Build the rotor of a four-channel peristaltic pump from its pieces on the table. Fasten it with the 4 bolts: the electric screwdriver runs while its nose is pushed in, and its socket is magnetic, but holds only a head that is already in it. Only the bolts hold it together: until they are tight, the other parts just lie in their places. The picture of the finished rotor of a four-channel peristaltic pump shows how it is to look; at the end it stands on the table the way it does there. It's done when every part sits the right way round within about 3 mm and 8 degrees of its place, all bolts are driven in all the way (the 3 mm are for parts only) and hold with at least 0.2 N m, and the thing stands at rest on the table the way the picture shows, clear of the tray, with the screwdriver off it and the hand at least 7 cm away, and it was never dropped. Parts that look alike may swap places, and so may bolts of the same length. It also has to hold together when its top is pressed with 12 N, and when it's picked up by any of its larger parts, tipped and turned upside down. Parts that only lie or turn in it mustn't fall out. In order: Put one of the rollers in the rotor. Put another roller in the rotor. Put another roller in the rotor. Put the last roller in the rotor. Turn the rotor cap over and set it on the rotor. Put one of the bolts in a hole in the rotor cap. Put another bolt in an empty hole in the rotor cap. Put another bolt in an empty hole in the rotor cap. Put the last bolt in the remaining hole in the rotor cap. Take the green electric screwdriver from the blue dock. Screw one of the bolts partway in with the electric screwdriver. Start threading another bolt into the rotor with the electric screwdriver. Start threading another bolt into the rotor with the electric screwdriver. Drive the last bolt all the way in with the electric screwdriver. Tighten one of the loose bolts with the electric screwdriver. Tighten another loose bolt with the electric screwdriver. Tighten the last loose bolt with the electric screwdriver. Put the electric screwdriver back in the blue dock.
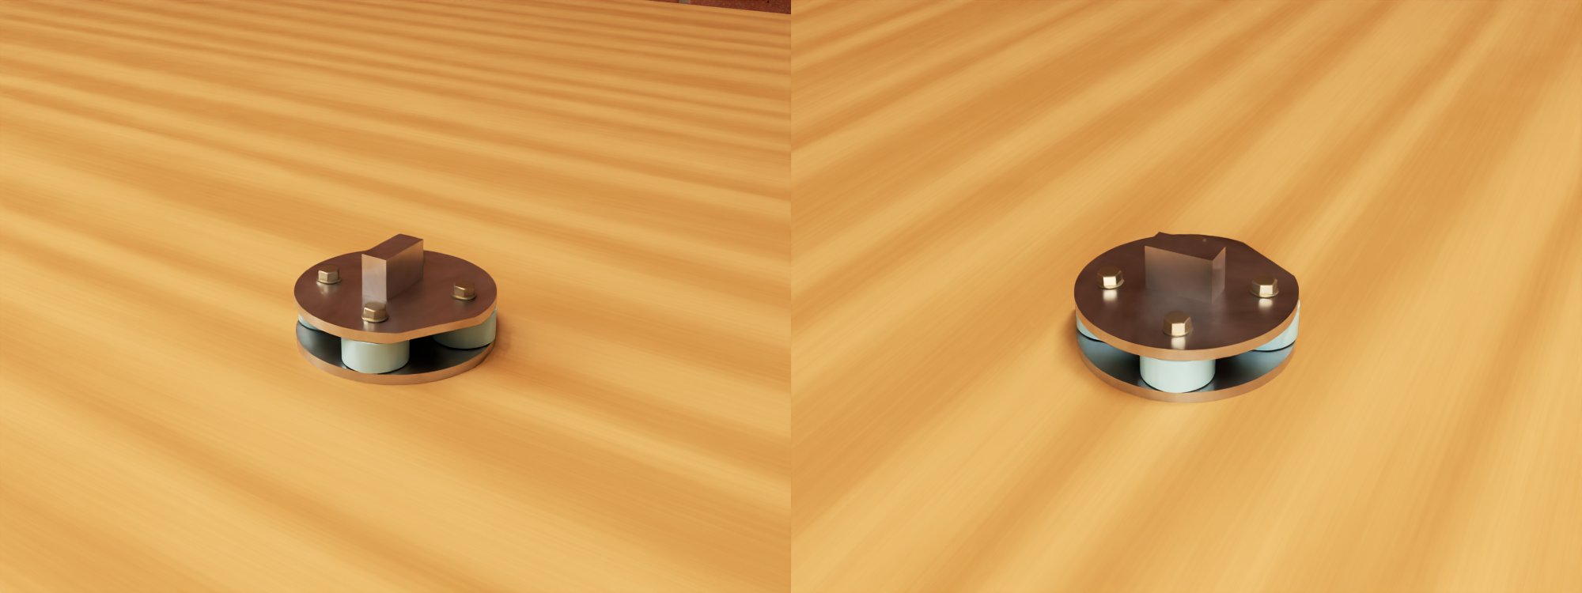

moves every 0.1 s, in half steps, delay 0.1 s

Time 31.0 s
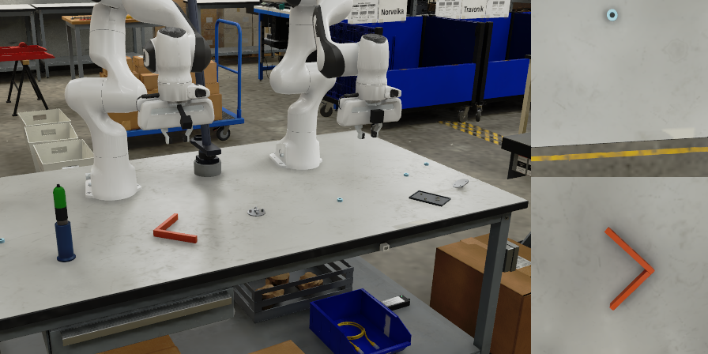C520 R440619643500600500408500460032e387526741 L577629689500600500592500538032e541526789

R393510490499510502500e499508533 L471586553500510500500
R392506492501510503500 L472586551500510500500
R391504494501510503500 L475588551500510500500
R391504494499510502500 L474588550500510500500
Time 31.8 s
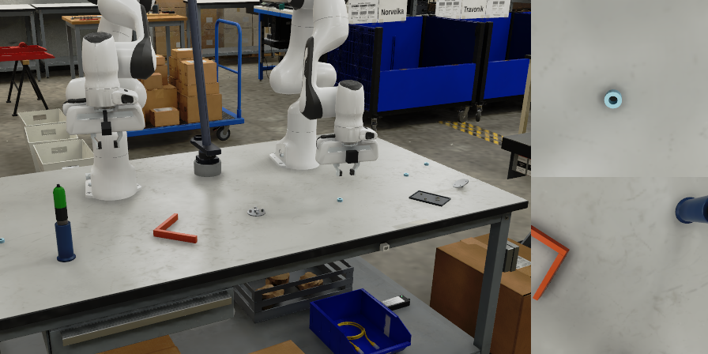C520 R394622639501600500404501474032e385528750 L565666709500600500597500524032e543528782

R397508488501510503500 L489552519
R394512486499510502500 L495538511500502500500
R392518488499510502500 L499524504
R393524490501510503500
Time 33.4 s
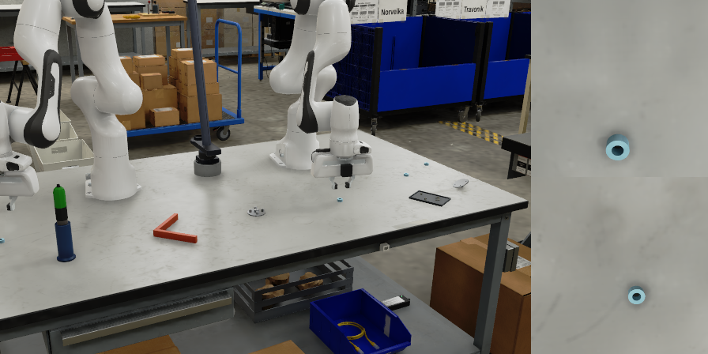C520 R323666630500600501400500502032e361529700 L563677713500600500598500521032e547532773

R481554497e463528458
R491540499499502502500
R498524499
R501512498
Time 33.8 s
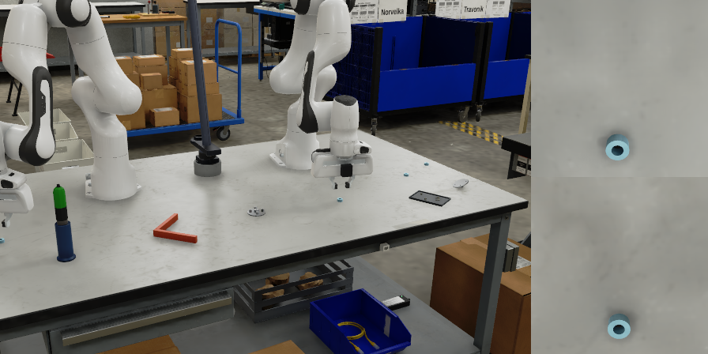C520 R320677630500600500400500505032e353535690 L563677713500600500598500521032e547532773

hold
hold
hold
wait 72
R500508500 L500510500
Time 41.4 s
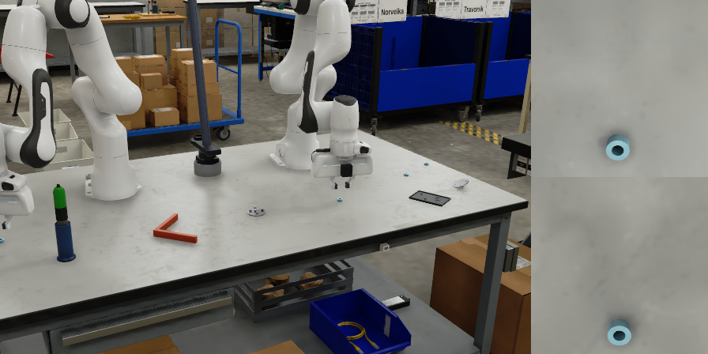C520 R319677629500600500400500505032e353536688 L563677713500600500598500521032e547532773

R500522500 L500524500
R501532503 L498532499
R500532500 L497532501
R500528500 L497528501
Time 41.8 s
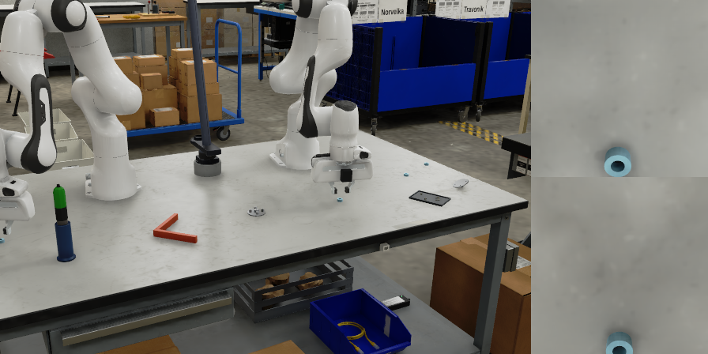C520 R319682630500600500400500505032e351538686 L563682713500600500598500522032e549535769

R502524501 L497524501
R502520501 L500520500
R500516500 L501516498
L501510498
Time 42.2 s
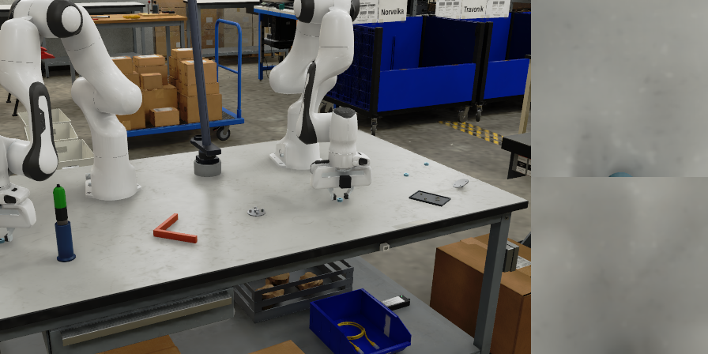C520 R320687630500600500400500505032e349541682 L563687713500600500598500521032e550538763

hold
R500500500
R500500500500500500468 L500500500500500500468
hold
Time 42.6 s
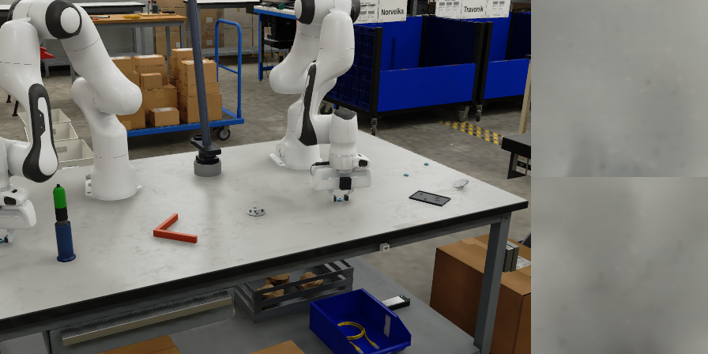C520 R320688630500600500400500505032e348542681 L563688713500600500598500521032e550539762

R500500500
hold
hold
hold
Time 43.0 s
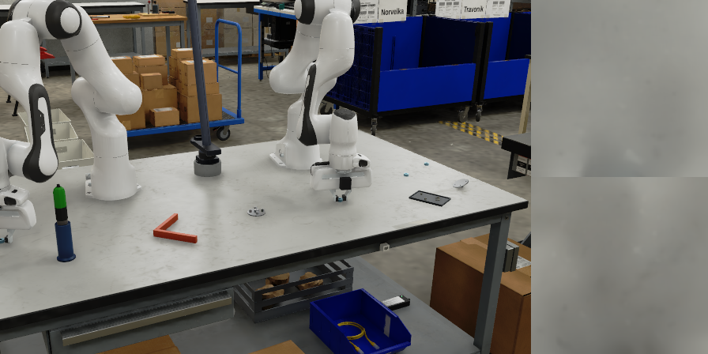C520 R320688630500600500400500505032e348542681 L563688713500600500598500521017e550539762

hold
hold
hold
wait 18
L500494500
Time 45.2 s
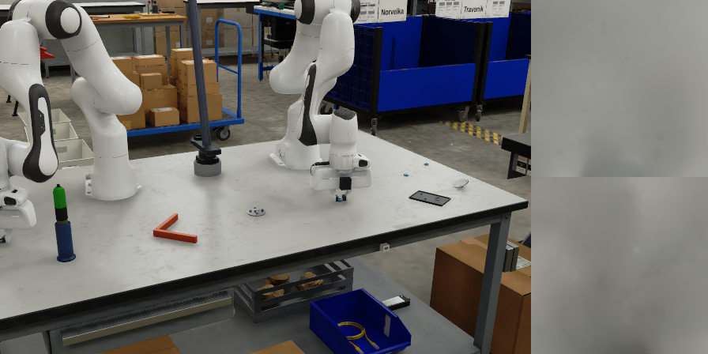C520 R320688630500600500400500505017e348542681 L563688713500600500598500521017e550539762

L497476498
L488458492
L463452480504502501500
L436458469508502503500
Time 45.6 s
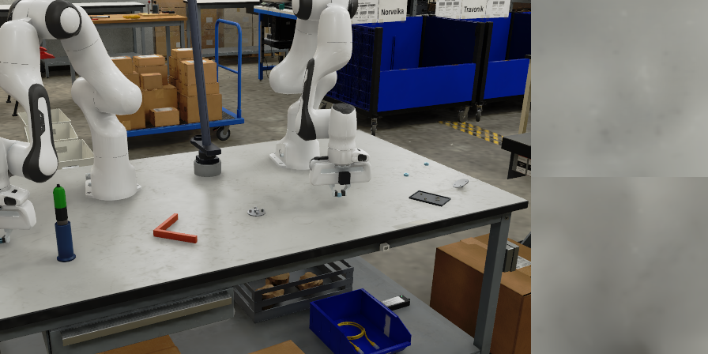C520 R319688630500600500400500505017e348542681 L561682712500600500598500522017e549536766

L416470460511502502500
L408482457513502502500
L399492456513502502500
L395496455513502502500
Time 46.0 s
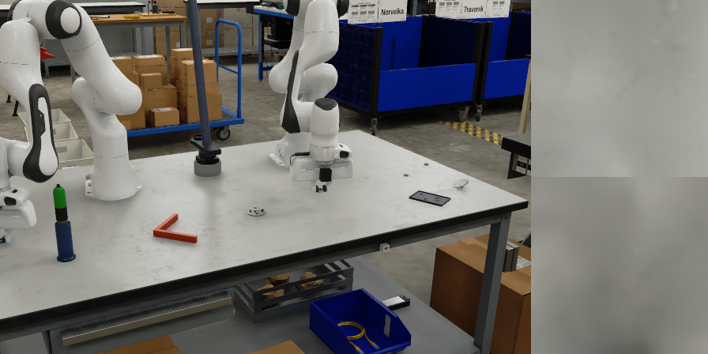C520 R320688630500600500400500505017e348542681 L543676703499600508598499520017e542534768

L395500455512502503500
L399500453512502503500
L402500456514502505500
L404500457514502505500
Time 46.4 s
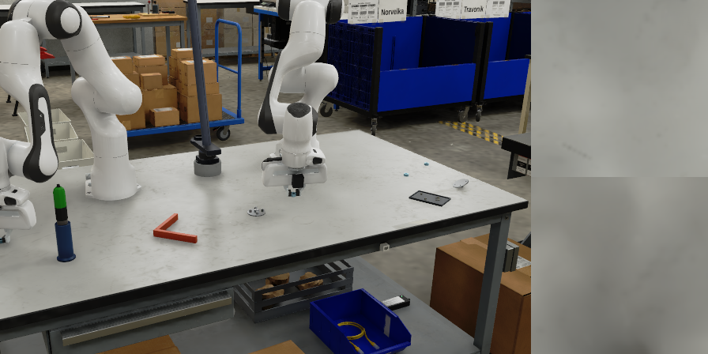C520 R320688630499600500400499505017e348542681 L521676693497598518598499519017e536538761

L408504457512502503500
L413508461512502503500
L429514466511502502500
L446520473506502502500
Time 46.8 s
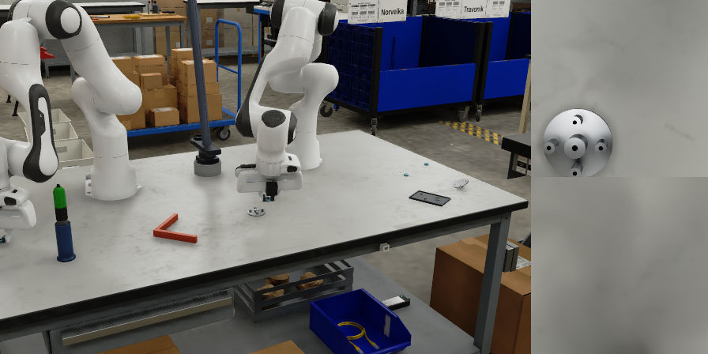C520 R320688630499600500400499505017e348542681 L502677684495596528598499518017e531545753

L467522485503500502500
L487520494
L499512497
hold
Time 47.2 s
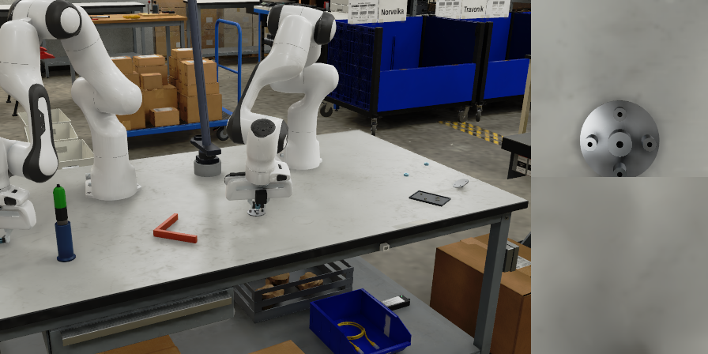C520 R320688630500600500400500505017e348542681 L496682681495595531598500518017e529551747

hold
hold
L500500500
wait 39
L500504500
L500508500498500499500
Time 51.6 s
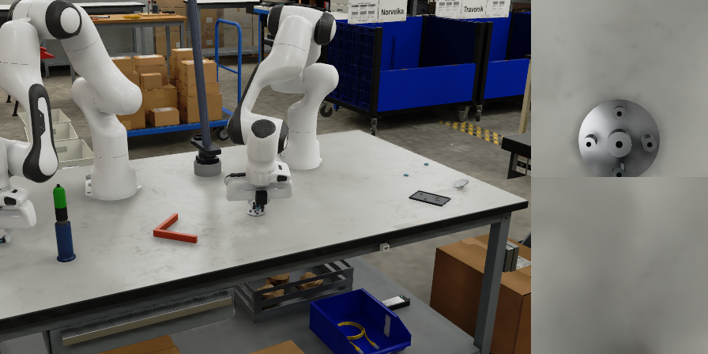C520 R320688630500600500400500505017e348542681 L496682681495595530598500518017e529551747

L500510500
L500508500
L500508500499500502500
L498506499
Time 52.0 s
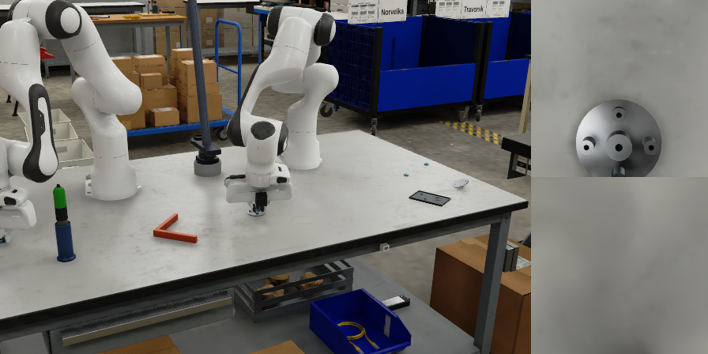C520 R320688630500600500400500505017e348542681 L496683681495595530598500518017e528552746

L500506500
L500506500
hold
L501502503
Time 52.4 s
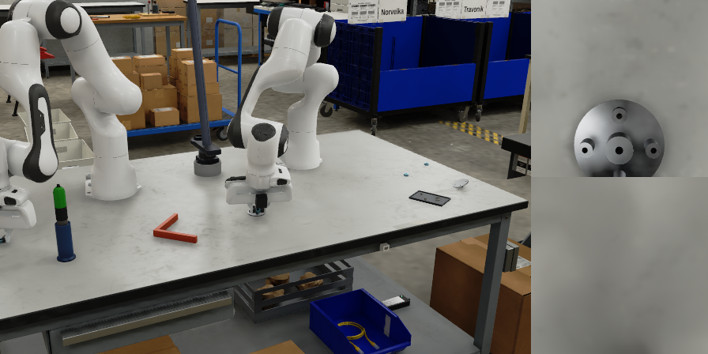C520 R320688630500600500400500505017e348542681 L496685681494595529598500518017e529553745

L499502504
hold
L499502504494500498500
L498502506483500496500
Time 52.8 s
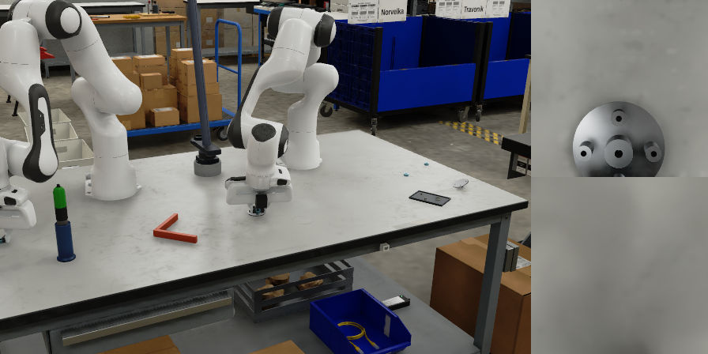C520 R320688630500600500400500505017e348542681 L496685681494596529598500518017e529553745

L499502504476500496500
L501500503472502495500
L502498501470500494500
L498500503470500494500
